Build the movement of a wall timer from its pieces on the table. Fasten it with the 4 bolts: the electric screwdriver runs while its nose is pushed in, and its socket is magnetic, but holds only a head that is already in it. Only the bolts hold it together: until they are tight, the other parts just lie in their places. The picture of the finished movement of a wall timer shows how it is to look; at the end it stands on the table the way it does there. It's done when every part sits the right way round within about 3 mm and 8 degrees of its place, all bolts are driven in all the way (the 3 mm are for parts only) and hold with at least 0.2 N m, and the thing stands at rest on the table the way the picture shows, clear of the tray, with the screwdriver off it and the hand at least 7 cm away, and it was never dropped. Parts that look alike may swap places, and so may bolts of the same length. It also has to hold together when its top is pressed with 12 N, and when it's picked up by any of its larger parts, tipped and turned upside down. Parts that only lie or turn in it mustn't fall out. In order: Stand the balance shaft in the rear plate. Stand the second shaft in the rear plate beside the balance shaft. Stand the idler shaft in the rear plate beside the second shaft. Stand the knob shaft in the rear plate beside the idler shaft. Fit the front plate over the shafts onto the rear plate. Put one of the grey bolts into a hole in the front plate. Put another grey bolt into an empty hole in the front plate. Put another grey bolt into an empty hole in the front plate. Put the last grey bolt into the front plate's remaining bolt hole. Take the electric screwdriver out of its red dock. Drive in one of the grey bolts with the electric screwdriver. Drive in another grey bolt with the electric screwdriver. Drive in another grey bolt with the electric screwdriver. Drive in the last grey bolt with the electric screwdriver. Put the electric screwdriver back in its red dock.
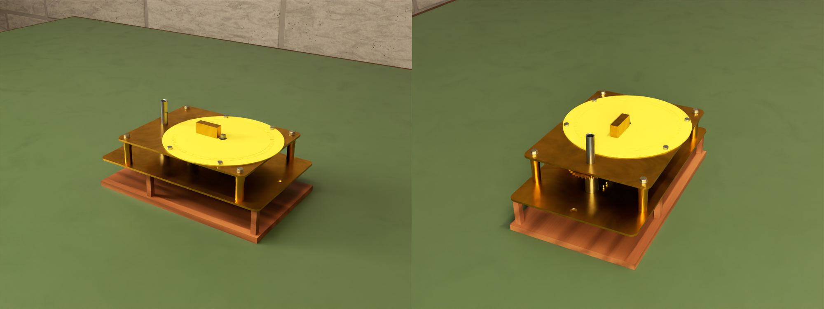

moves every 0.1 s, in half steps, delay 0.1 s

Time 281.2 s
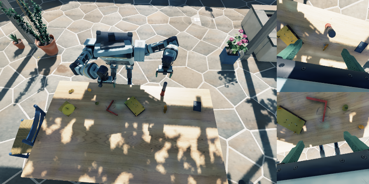C560 R429778427500600501400500505110e363752458 L552770449500600500600500494110e574735520

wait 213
B500502500
B499506500
B498512500
B498517500
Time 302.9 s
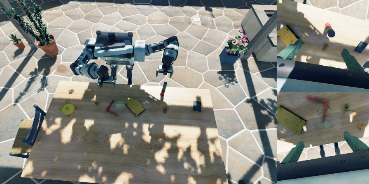C560 R431778428501600501400500505110e366752458 L554769449501600500600499494110e577735520

B497522501
B497526501
B496530501
B496533500
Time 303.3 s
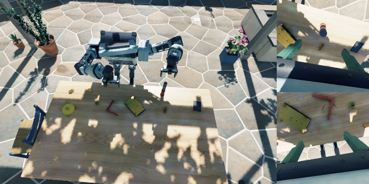C560 R442778428500600501400500505110e377752458 L565769450500600500600500494110e588735521

B496535500
B495536501
B495537501
B495536501
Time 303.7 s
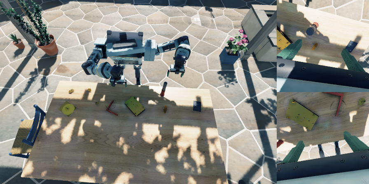C560 R458778429500600501400500505110e393752459 L581770452500600500600500494110e603735523

B496535501
B496532501
B496529500
B497525500
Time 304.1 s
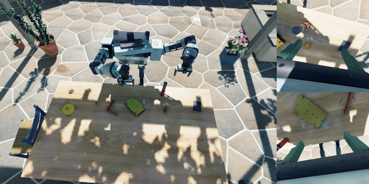C560 R473778430500600501400500505110e407752460 L596770453500600500600500494110e618735524

B498521500
B498516501
B498511501
hold
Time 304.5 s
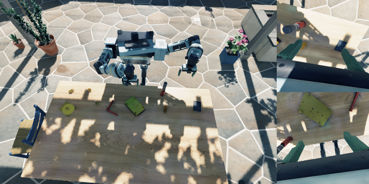C560 R481778431500600501400500504110e415752461 L604770453500600500600500494110e625735525

hold
hold
hold
hold
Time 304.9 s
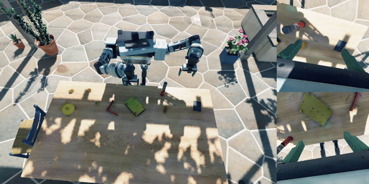C560 R480778431500600501400500504110e415752461 L603769454500600500600500494110e625735525

hold
hold
hold
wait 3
R498500501500500500460
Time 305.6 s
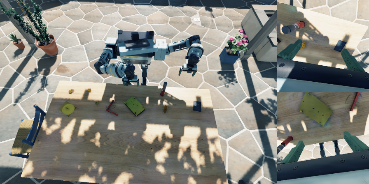C560 R481778431500600501400500504110e415752461 L603770454500600500600500494110e625735525

R491502500500502500460
R480506502500504500460e478492506
R462512506500506500462e455482514
R442516512500508500500e435476523
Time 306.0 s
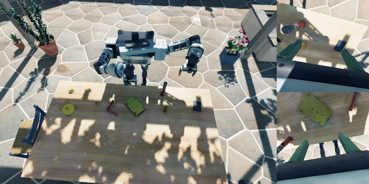C560 R478779431500600501400500506069e410750462 L604770454500600500600500494110e625735525

R424522516500510500500e418474533
R411526518500512500500
R408526516500512500500e412508536
R408526513502512499500
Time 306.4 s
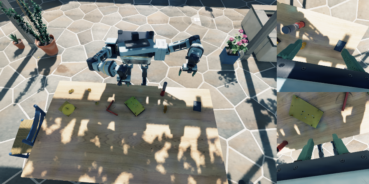C560 R461784434500600500401500514052e391748469 L603769454500600500600500494110e625736525

R407522514502512499500
R405522515500512500500
R409522517501512502500e430518547
R416522518501512502500
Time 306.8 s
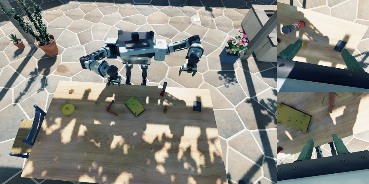C560 R440789437501600500403501523052e374753478 L603769454500600500600500494110e625736525

R418522517501512502500
R414524514500512500500
R411526514500512500500
R408528513500512500500e450520558
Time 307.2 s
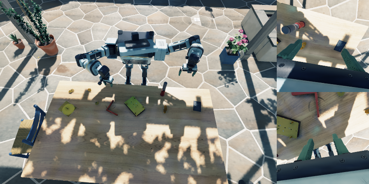C560 R422794440501600500405501532052e362758489 L603770454500600500600500494110e625736525

R408528513501512502500
R411524514501512502500
R412526515500512500500
R409522517500512500500
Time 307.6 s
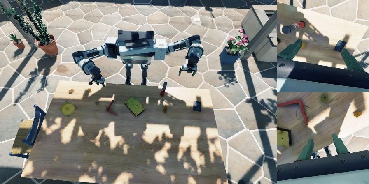C560 R403800443501600500409500540052e352763502 L603770454500600500600500494110e625735525

R410522519500512500500
R414524519500512500500
R414524519501514502500
R413524522501514502500
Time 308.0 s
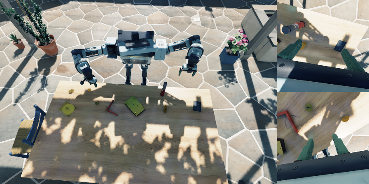C560 R383805446501600500413501549052e347768515 L603770454500600500600500494110e625735525

R411524521500512500500
R410524519498512501500
R410524516498512501500
R410522516500512500500
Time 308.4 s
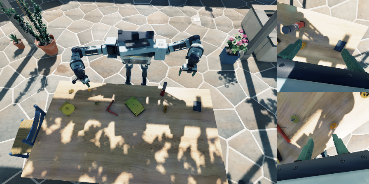C560 R364810450501600500418501557052e344771526 L603769454500600500600500494110e625735525

R413522517501512502500
R415524516501512502500
R412526515500512500500
R412524515500512500500
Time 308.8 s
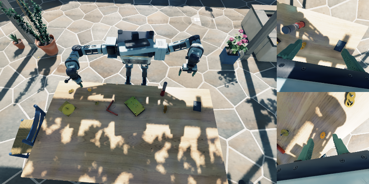C560 R345815453501600500423501564052e343772531 L603770454500600500600500494110e625735525

R410522516499512503500
R410522516499512503500
R413524517500512500500
R415528516500512500500
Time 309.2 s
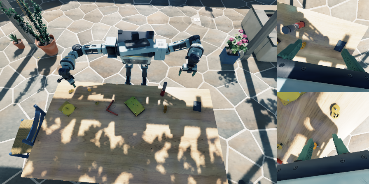C560 R326821457501600500429501571052e343773533 L603770454500600500600500494110e625735525

R431530512501510502500
R448530509499508503500
R471526505
R485520502
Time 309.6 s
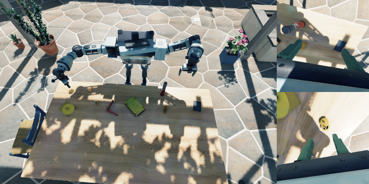C560 R312827459500600499434501575052e343774531 L603770454500600500600500494110e625735525

R496510500500500500500
hold
hold
hold
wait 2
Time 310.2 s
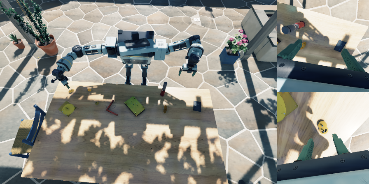C560 R311829459500600499434501575052e343774531 L603770454500600500600500494110e625735525

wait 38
R502506499
R503518501
R505534504
R506552506
R508562507
